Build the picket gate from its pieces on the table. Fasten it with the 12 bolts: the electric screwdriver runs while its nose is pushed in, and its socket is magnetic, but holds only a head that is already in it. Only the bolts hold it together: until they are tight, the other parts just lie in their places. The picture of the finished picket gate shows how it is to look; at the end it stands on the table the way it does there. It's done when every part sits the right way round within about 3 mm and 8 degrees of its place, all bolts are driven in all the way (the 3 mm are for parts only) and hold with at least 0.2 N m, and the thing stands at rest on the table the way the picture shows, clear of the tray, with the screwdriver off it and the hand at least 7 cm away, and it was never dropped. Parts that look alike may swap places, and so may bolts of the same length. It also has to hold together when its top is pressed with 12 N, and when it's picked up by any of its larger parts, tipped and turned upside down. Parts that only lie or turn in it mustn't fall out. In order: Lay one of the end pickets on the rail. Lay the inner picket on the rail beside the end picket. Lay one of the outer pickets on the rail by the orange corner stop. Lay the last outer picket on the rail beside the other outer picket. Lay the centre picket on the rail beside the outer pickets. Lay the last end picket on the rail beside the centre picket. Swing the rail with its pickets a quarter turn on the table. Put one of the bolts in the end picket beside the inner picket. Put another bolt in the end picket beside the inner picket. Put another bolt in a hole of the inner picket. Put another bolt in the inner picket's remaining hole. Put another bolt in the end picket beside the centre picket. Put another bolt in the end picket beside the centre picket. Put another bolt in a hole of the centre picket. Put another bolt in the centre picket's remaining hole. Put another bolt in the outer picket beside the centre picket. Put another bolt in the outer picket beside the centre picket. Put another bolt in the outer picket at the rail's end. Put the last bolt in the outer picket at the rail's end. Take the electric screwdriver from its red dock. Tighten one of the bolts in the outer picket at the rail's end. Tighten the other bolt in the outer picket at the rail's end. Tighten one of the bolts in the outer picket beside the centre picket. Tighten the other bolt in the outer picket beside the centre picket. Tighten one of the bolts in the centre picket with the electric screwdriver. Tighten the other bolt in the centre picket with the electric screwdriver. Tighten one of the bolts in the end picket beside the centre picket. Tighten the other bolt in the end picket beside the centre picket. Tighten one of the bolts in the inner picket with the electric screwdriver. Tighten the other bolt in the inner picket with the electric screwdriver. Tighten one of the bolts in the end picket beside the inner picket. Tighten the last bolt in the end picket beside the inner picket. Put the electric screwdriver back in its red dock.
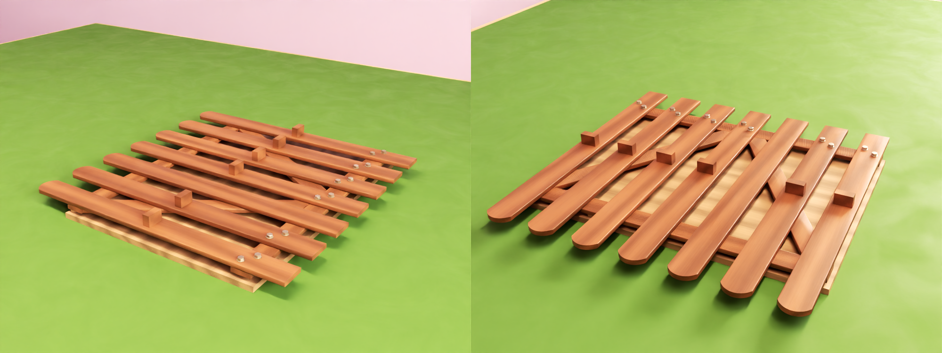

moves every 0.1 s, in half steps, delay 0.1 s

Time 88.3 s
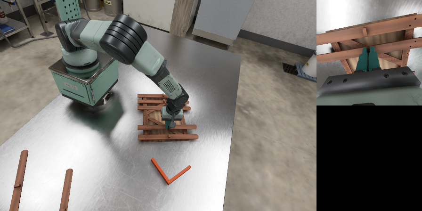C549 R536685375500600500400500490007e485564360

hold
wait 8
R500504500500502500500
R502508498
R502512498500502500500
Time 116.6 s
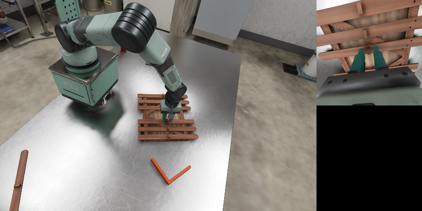C549 R534685386500600500401500490026e491559369

R438478440500476500500
R427480431500472500500
R423482429500470500500
R423482431500468500500
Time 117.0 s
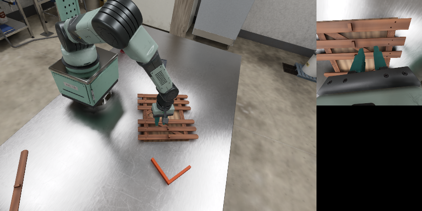C549 R522680374500600500403500474026e479553362

R419484430500468500500
R419488434500468500500
R415492432500468500500
R417492436500468500500e412494466
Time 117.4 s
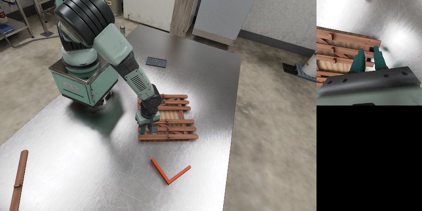C549 R506676360500600500412500453026e462549354

R415490434500468502500
R416490440500468502500
R414492442500468500500
R410494443500466500500
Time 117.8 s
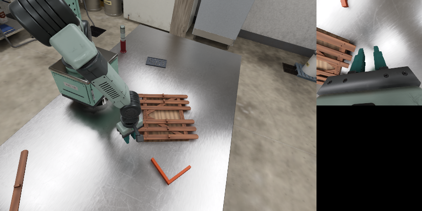C549 R488674347500600500425500434026e444547348

R408494441500466500500
R406494441498468500500
R406494443498468500500
R404492443500466500500
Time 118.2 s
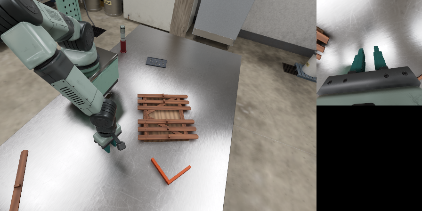C549 R469673334500600500443500418026e425547346

R402494443500466500500e398516508
R404498447500468500500
R407502451500468502500
R405504455500468502500
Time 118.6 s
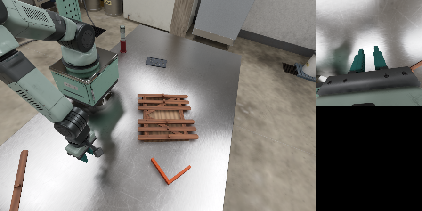C549 R449672323500600500464500407026e404549348

R401506457500466500500
R399506458500466500500
R402506459500468500500
R400506464500468500500
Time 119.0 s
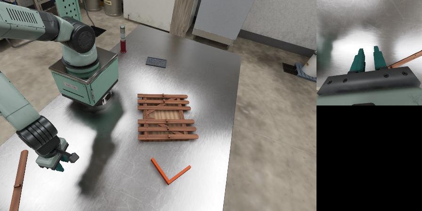C549 R428673314500600500487500401026e388554351

R396508466500468500500
R400508468498468500500
R405508469498470500500
R413512470500472500500
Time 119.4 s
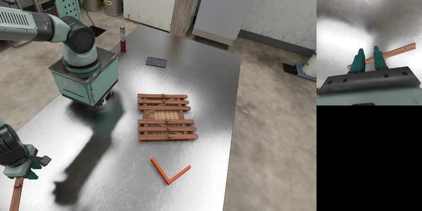C549 R407674306500600500510500401026e374561357

R425516475500476500500
R448518483500482502500
R465520489500490502500
R485522495
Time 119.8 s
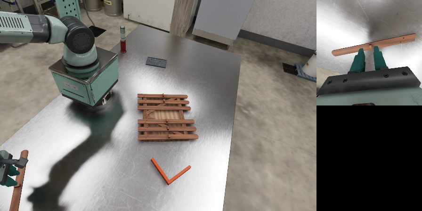C549 R391677301500600500527500404026e367568360

R496516498498498500500
hold
R500502500
hold
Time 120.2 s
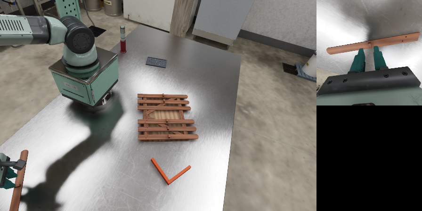C549 R389681301500600500530500405026e366570359

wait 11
R500502500
R500508500
R500516500
R500530498e497526492
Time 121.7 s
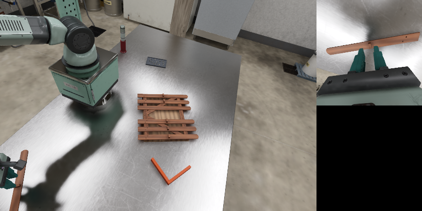C549 R389681301500600500530500405026e366571359

R500538496
R500540498
R498534500
R500524500
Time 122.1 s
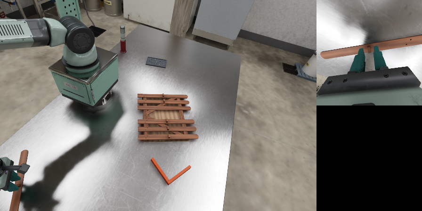C549 R389688300500600500530500405026e366576357

R500512500
hold
hold
hold
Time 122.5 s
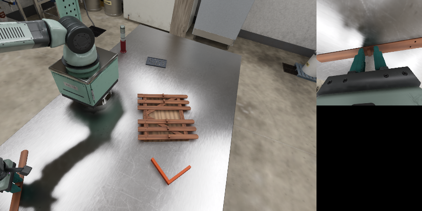C549 R389692300500600500530500405026e366579356

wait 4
R500502500500500500474
hold
R500500500
hold
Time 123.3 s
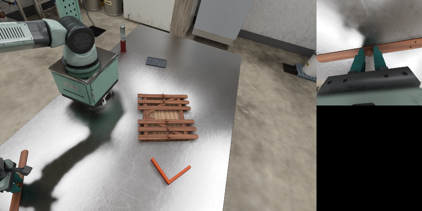C549 R389692300500600500530500405018e366579356

hold
hold
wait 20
R500494500
R500482500
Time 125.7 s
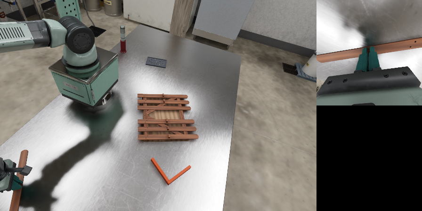C549 R389692300500600500530500405007e366579356

R502472500
R504468502500502500500
R521468508502508500500
R544472518502514500500
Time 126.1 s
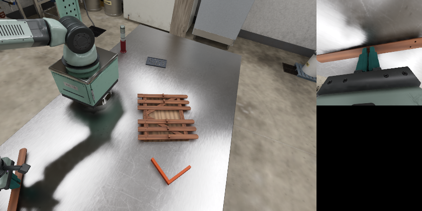C549 R390687300500600500529500404007e366575357

R569474527500520500500
R586476536500526500500
R596480541500530500500
R601486542500530500500e554462479
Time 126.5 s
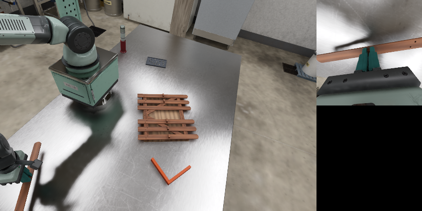C549 R402681305500600500516500401007e372566356

R601488542502532500500
R599490543502532500500
R597490545500532500500
R595490549500532498500
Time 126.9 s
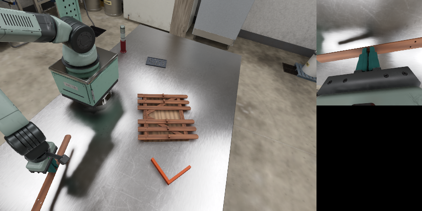C549 R423679314500600500493500400007e385558351

R593490549500530498500
R595490551500532500500e575476485
R596492553500532500500
R592492555502532500500
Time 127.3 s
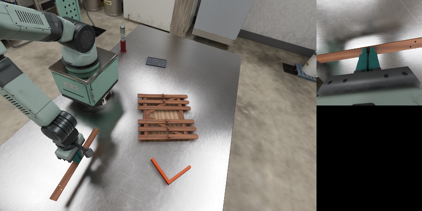C549 R443677325500600500471500404007e401552347

R592494557502532500500
R592496559500532500500
R590498559500532500500e590492497
R588498560500532500500
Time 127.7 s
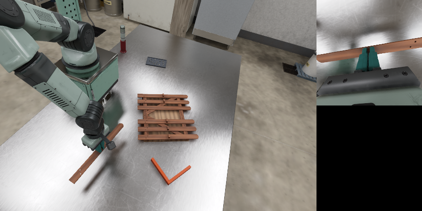C549 R463675337500600500450500414007e419549345

R590498561500532500500e585498504
R591498565500532500500
R587500568500532498500
R583502568500532498500
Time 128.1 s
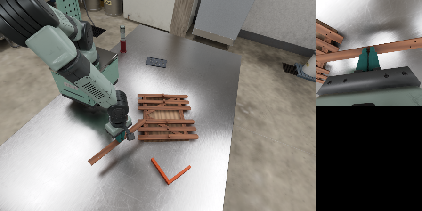C549 R482675350500600500431499428007e438548346

R583502568500532500500e582508518
R585500570500532500500
R583500568500532500500
R581502570500532500500
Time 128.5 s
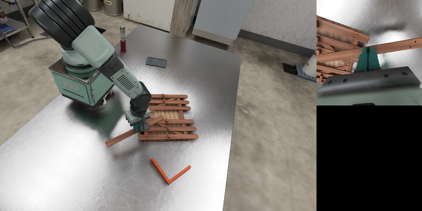C549 R499675364500600499416500445007e456549350

R580506575502532500500
R578506575502530498500e576520535
R578508575500530498500
R576510573500530500500
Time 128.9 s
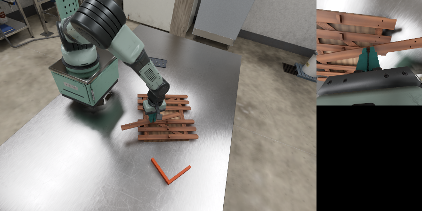C549 R517676379500600500406500466007e473552358

R569512570500528500500e566528540
R560516560500524500500
R543520546500518498500
R527524529500512498500
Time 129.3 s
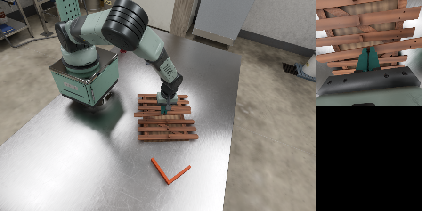C549 R531679394500600500401500486007e487557366

R514524515
R505522506
R498514502
hold
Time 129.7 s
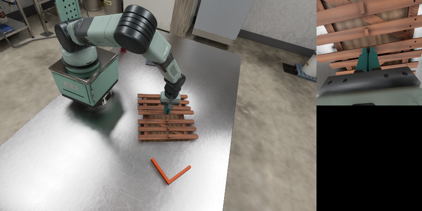C549 R535684398501600500400500491007e493561369

hold
R500500500
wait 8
R500504498500502502500
R498508498
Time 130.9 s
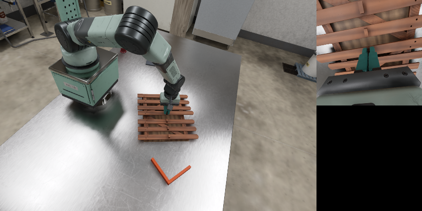C549 R534685398501600500400501491007e493562370

R498512500
R498514500
R500514500
R500514500
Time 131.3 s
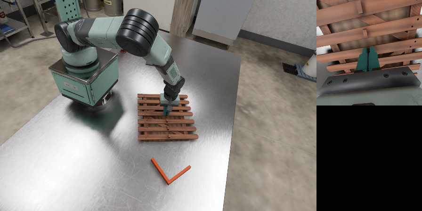C549 R534687398500600500400500492007e494563370

R500512500
R500512500
hold
R500510500
R500508500
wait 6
Re518482536
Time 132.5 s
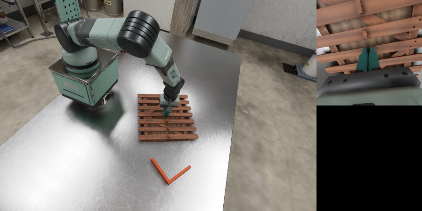C549 R534688398500600500400500491007e494564370

hold
hold
hold
hold
hold
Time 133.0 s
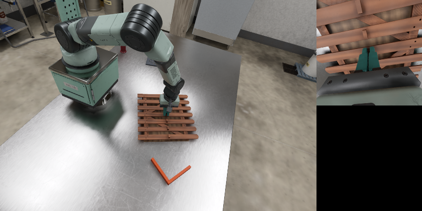C549 R534688398500600500400500492007e496562374

hold
R500504500
R500502500500500500519
R500500500
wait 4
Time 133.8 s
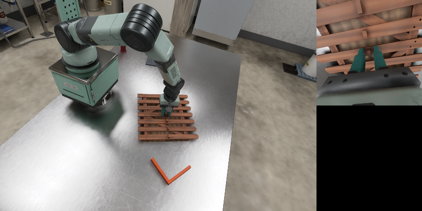C549 R534688398500600500400500492026e496562374

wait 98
R500494500
R500484500
R500476502500496500500
R502476504500488500500
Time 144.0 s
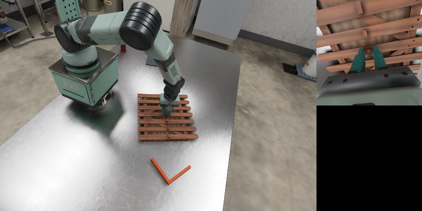C549 R534686398500600500400500491026e495560374

R503480506500478500500
R503484508500470500500
R503486510500464500510
R505488510500460500500
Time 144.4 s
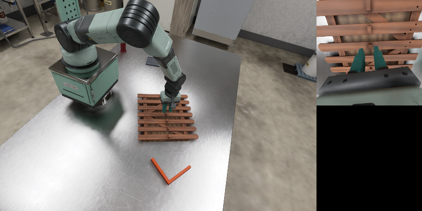C549 R535682399500600500403500474026e494558373

R505490512500460500500
R505492510500462500500
R505492510500462500500
R505494510500462500500
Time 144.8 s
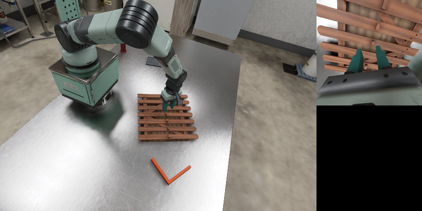C549 R536680402500600500415500448036e493558372

R505494512500462500500
R505496512500460500500
R505496512500462500500
R505496512500460500500
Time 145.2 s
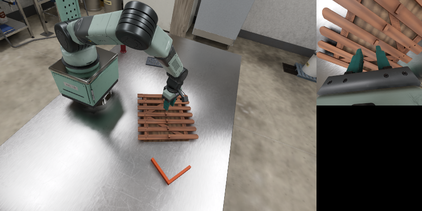C549 R537679404500600499433500426036e493559371

R505496510500460500500e499512490
R505496510500462500500
R505496510500462500500
R505496512500462500500
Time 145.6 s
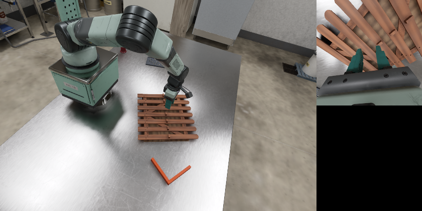C549 R538678406500600499457499410036e493561370

R505498512500462500500
R505500512500462500500
R505502512500462500500
R505502510500462500500
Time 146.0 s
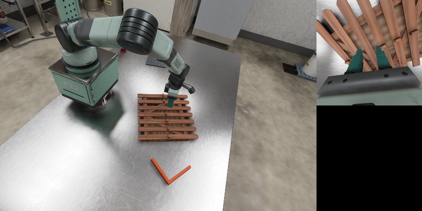C549 R539678408500600499483499401036e494563370

R503504510500466500500
R503506508500474500500
R503510506500482500500
R502514504500490500500
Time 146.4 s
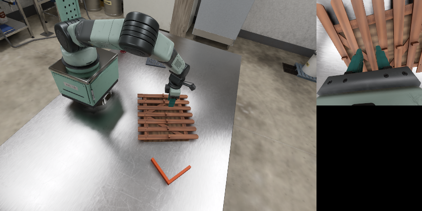C549 R540679410500600499505499400036e495565370

R500512502500496500500
R500506500
hold
hold
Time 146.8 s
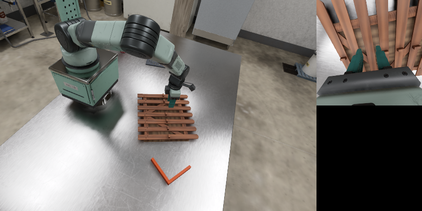C549 R540681411500600499509499400036e496566370

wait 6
R500504500
R500510500
R500520500
R500530500500498500500
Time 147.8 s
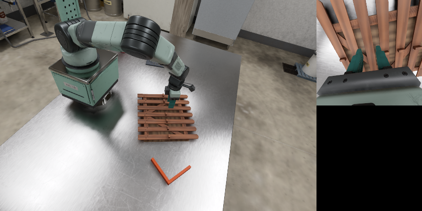C549 R540682410500600499508499400036e496567370

R500532500
R500526500e506524495
R500520500
R500518500
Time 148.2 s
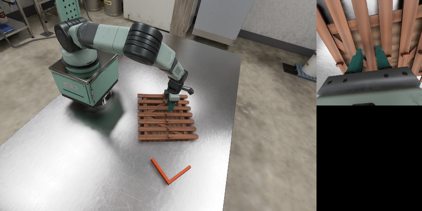C549 R540688411500600499509499400036e498572370

R500514500
R500510500
hold
R500502502
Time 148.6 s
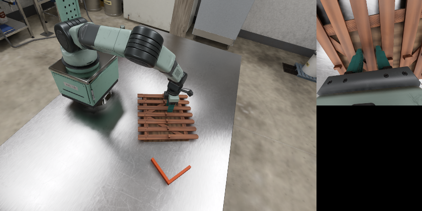C549 R540691410500600499509499400036e499574370

hold
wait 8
R500500500500500500464
hold
hold
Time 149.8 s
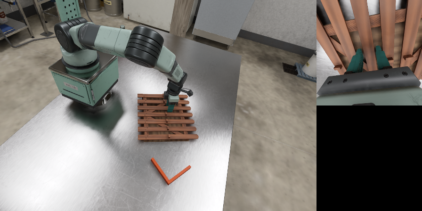C549 R540691411500600499509499400036e499574370

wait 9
R500500500502500500500
R502500502502502500500
R504500504502506500500
R507500509502514500500
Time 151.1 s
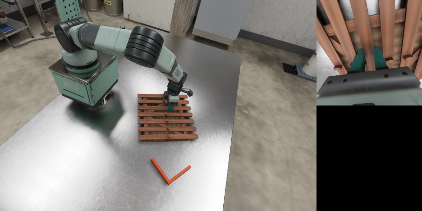C549 R540691411500600499509499400027e499574370

R507500511500518500500
R507498513500522500500
R509498513500526500500
R509498513500526500500
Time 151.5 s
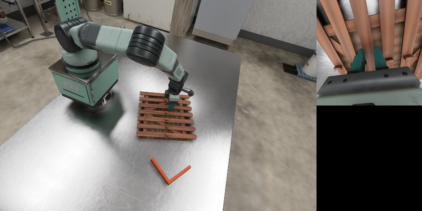C549 R541691413500600499498499400027e500574372

R507498513500524500500
R508498515500524500500
R508498515502524500500
R510498515502526500500
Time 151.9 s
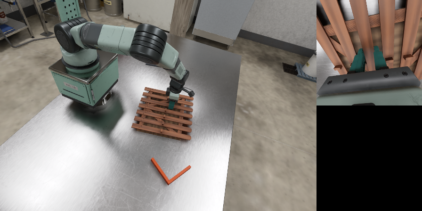C549 R543691416500600499480499402027e502574375

R508498515500528500500
R508498515500528500500
R508498515500528500500
R510498515502530500500
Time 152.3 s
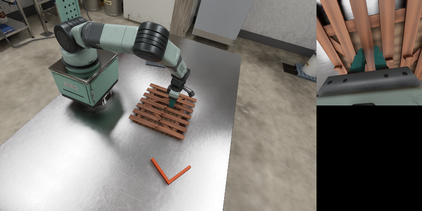C549 R545691419500600499462499408027e504574379

R508498515502532500500
R508498517502534500500
R508498517500534500500
R506498518500536500500
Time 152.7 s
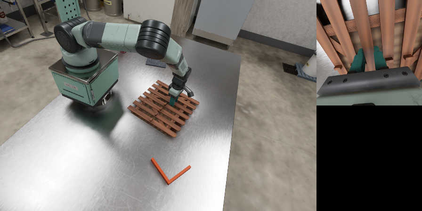C549 R546691422500600500442500419027e506574382

R504498518500536500500e505498512
R504498518500536500500
R504498518500538500500
R504498516500540500500
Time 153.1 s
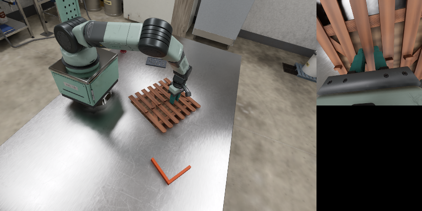C549 R547691426500600500423500437027e507573385

R502498516500540500500
R500498516500540500500
R498498516500540500500
R496498517500538500500
